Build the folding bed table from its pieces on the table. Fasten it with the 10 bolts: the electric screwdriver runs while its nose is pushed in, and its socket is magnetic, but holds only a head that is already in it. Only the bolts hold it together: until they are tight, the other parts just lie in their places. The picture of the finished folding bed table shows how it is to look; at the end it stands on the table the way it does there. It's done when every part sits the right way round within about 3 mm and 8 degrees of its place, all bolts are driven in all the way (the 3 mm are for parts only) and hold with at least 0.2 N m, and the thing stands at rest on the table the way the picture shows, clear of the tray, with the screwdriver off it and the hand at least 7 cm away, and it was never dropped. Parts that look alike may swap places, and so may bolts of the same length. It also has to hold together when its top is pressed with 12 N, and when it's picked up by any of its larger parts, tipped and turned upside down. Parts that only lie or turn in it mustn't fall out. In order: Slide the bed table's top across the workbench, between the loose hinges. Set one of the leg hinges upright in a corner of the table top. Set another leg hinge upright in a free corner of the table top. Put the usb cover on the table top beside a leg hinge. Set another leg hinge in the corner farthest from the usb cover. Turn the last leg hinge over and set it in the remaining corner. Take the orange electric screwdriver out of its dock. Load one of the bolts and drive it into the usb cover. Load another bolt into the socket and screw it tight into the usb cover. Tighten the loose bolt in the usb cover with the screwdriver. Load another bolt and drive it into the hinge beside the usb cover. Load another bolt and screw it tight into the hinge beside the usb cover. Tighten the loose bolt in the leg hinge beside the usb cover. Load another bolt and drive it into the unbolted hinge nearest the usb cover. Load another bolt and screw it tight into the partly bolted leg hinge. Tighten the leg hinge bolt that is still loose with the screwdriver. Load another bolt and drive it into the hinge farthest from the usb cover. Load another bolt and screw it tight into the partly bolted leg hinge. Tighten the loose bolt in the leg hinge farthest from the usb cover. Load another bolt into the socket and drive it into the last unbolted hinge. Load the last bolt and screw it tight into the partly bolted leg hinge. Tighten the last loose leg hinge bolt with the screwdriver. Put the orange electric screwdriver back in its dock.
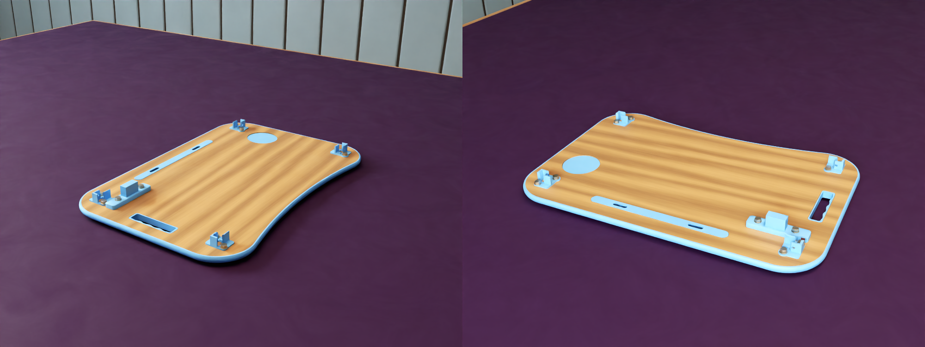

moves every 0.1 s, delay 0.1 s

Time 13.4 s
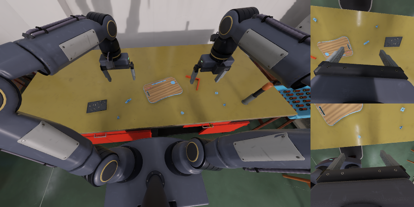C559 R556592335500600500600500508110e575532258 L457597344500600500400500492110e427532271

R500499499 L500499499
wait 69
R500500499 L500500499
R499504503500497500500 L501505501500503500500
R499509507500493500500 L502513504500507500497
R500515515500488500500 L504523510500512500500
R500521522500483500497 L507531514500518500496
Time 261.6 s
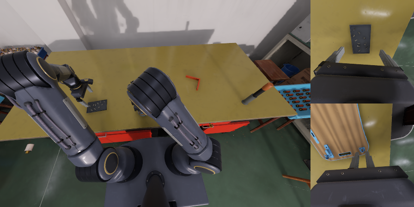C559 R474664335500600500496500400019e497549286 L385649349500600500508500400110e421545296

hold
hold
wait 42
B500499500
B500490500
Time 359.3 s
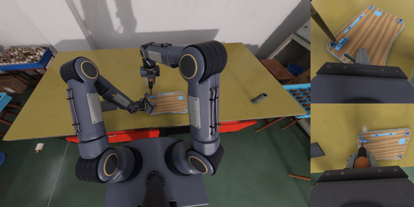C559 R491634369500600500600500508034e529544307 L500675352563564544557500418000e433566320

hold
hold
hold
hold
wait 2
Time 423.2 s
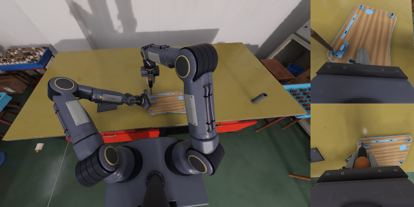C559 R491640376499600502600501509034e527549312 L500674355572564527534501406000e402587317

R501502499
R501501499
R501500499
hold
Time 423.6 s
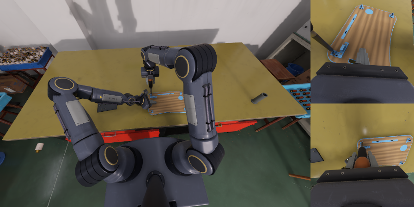C559 R491641375499600502600501509034e527549312 L500674355572563527534501406000e402587317

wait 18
R501500499
hold
R501501499
R501501500
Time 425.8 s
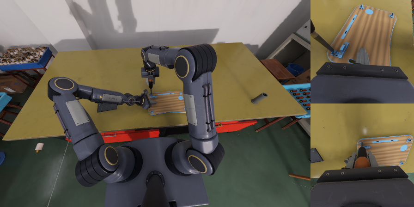C559 R491642375499600502600501509034e527549313 L500674355572563527534501406000e402587317

hold
R501499500
R500499499
hold
R499499498
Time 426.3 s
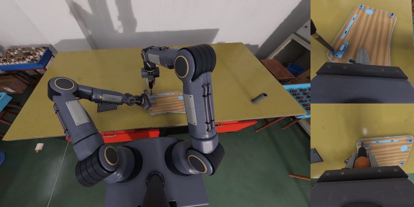C559 R491642376499600502600500509034e527550313 L500674355572564527534501406000e402587317

R500499498
R501499498
hold
hold
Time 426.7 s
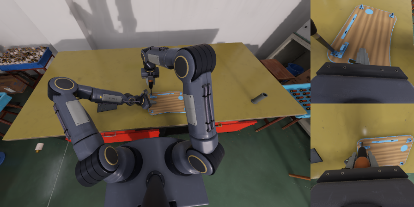C559 R491642375499600502600500509034e527549313 L500674355572564527534501406000e402587317

R501498499
R501498500
hold
R500499500
R500500499
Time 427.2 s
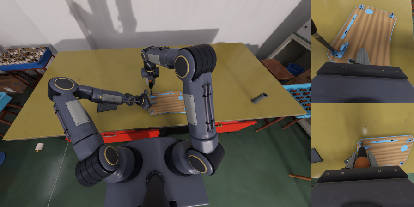C559 R491642376499600502600501509034e527550313 L500674355572563527534501406000e402587317

R500502498
R500503498
R500504499
hold
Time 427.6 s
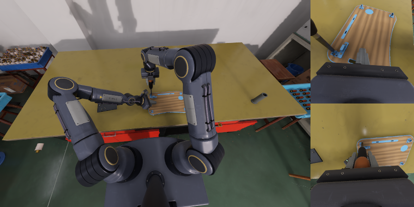C559 R491643376500600502600500509034e527550313 L500674355572564527535501406000e402588318

R501502499
hold
hold
hold
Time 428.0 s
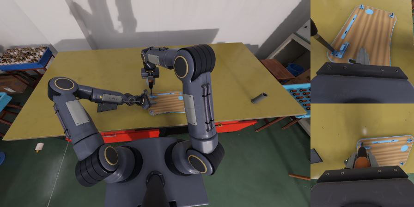C559 R491643376500600502600500509034e527550313 L500674355572564527534501406000e402588318

hold
hold
hold
hold
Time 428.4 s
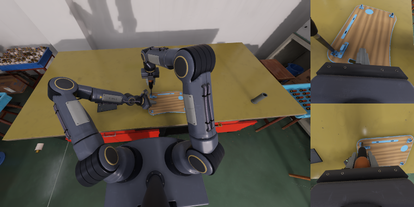C559 R491643376500600502600500509034e527550313 L500674355572564527534501406000e402588318

hold
hold
hold
hold
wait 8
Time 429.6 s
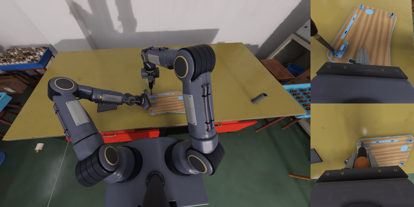C559 R491643376500600502600500509034e527550313 L500674355572564527534501406000e402588318

hold
hold
hold
hold
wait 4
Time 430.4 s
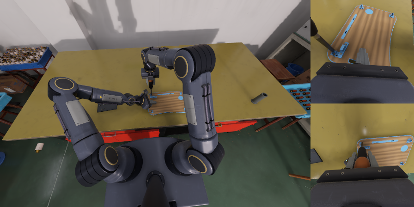C559 R491643376500600502600500509034e527550313 L500674355572564527534501406000e402588318

hold
hold
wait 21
R500499499
R500495499
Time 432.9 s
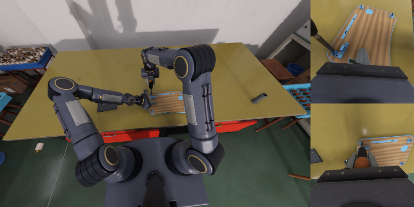C559 R491642376500600502600500509034e527550313 L500674355572564527534501406000e402588318

R501491499
R501487499
R501487499
R500490499
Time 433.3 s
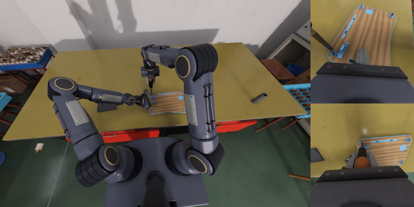C559 R491639375499600502600501509034e528549312 L500674355572564527534501406000e402587317

R500491499 L500501498
R501491499 L500496498499501501507
R505487497 L499490497499502502500
R510482493 L497485496498504504500
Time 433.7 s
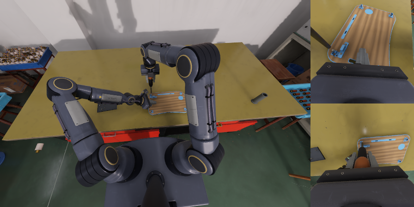C559 R492635375499600502600501509034e529547310 L500672354572565525533500406004e401586316

R518477486 L492484492497509508500e492492491
R526475481499500500500 L487487489497513512504
R532476478 L482492484497517517500
R536477475 L476497482497521522503
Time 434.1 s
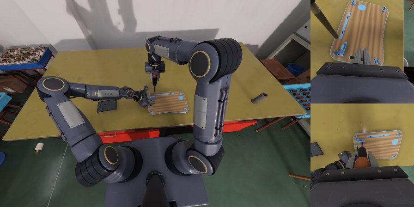C559 R502625368499600501600501509034e538539302 L494667350562578510515500401006e399581312

R537477473499500499500 L474499481499523523500
R536478473 L474500482501524523500
R533481476 L472499483503524524500
R527484480499500500500 L472498484505524524500
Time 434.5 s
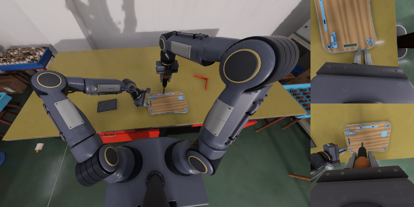C559 R517616357499600501600500509034e551533289 L482667343532595494479501402008e405572312

R520488486 L473498486506525521500
R513493491 L474498487507526517500
R506496495 L474498486507528513500
L475497486505530508500
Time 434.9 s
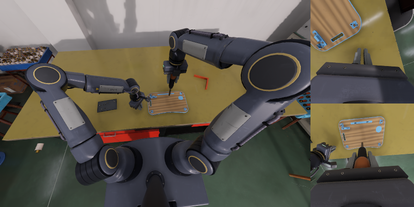C559 R523613353500600500600501509034e556531284 L470666337504600498442501418008e409564309

L476497486503531504500
L476496485501532501500
L478496486500533500500
L478496487500534500500
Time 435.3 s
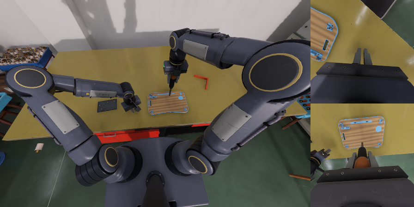C559 R523613353500600500600500509034e556531285 L460664331501600500411501455008e401562302

L478497491500533500500
L478497496500533501500
L477499503500534501500
L477501508500533500500
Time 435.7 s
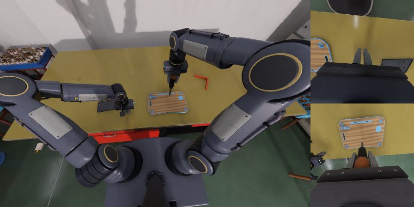C559 R523613353500600500600500509034e556531285 L450663330500600500400500505008e394563295

L478502511500533500500
L477502511500533500500
L480501511500530500500
L483502511500527501500e486517498
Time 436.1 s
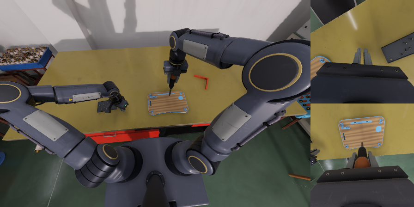C559 R523613353500600500600500509034e556531285 L440664335501600499414501551008e387567291

L487504508499525501500e471548501
L494504504499518500500e461586502
L493500503501507500500e467601498
L492498502e483570496
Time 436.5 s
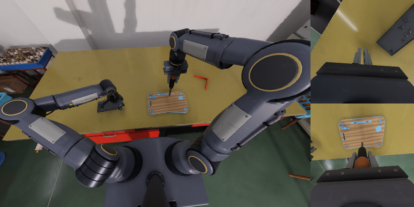C559 R523613353500600500600500509034e556531285 L436666337501600498430502572008e374599291

hold
hold
hold
hold
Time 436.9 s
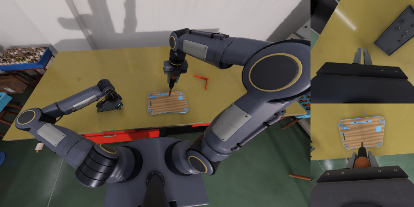C559 R523613353500600500600500509034e556531285 L435665338501600499430501571008e373605290

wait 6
L500499500
hold
hold
hold
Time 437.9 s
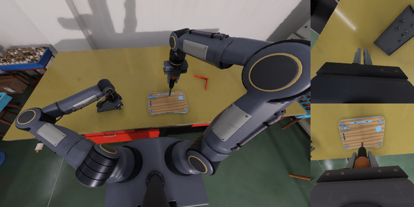C559 R523613353500600500600500509034e556531285 L435665338501600499430501571008e373605290

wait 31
L501499500501500500500
L501500503502499500500
L500502509504499501500
L500503517507499501500e502496504
Re497500500 L500502524511498502500e503491504
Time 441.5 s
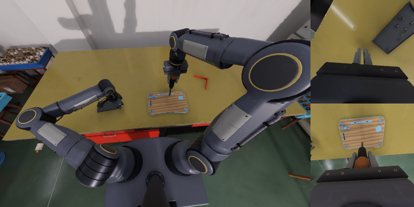C559 R523614353500600500600500509034e556531285 L435667342500600505429496570008e373605291

L499502530514498502500e505489505
L499501536516499502500e505488506
L499498542518500502500e507485507
L499496547521502502500e508483508
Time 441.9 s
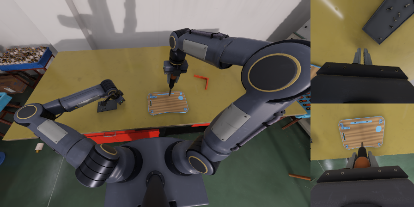C559 R523613353500600500600500509034e555531284 L434667358496596528428478566008e376598294

L501492549523505502500e508482507
L503486550524508502500e510479508
L506483548523511502500e511479507
L510479545523514502500e512477507
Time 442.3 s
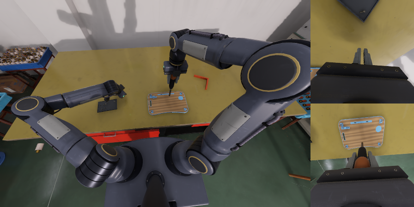C559 R523613353500600500600500509034e555531284 L435663380499581559436454562008e380590297

L515477539522518503500e513477506
L519476531520522503500e514476505
L522480521516525504500e514477503
L523484511512528506500e515477503
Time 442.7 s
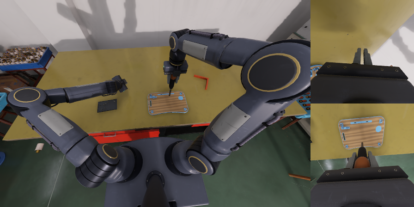C559 R523613353500600500600500509034e555531284 L443654394517561577458434562008e386579299

L522491501508530507500e516476502
L517497491502529509500
L510505482497529512500
L501509475494527514500e515480498
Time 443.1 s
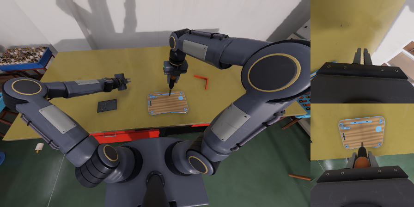C559 R523613353500600500600500509034e555531284 L450653392542562566498428569008e393568300

L490513470491525515500
L478515466487522517500
L469513465485518519500e515481497
L462510465485515520500
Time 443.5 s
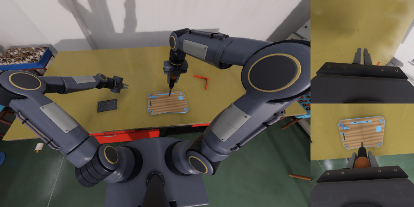C559 R523613353500600500600500509034e555531284 L441659378542582539539445574008e399560297

L455507466484512520500
L454502468485509519500e512488496
L455498471486506518500
L458495474487503516500
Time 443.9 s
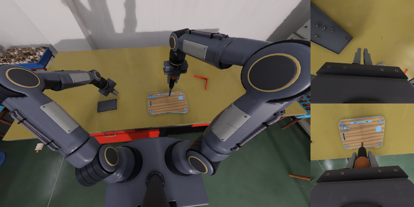C559 R523613353500600500600500509034e555531284 L421660364520597514561477576008e404554295

L464492479490502514500
L471492483492501512500e504495498
L480493488494501508500
L487496492496500505500
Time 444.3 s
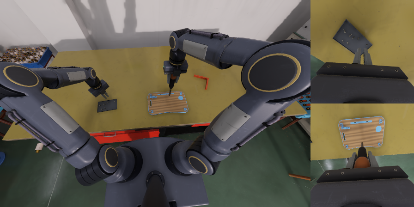C559 R523613353500600500600500509034e555531284 L408657356503600501565498576008e406551293

L495498496
hold
hold
hold
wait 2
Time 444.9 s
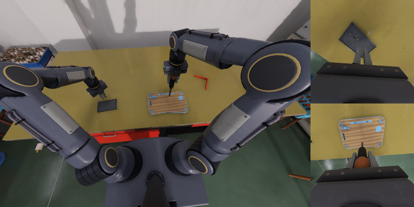C559 R523613353500600500600500509034e555531284 L406657356501600500564500576008e406551293

L501503500
L501509500
L500516499
L500521499
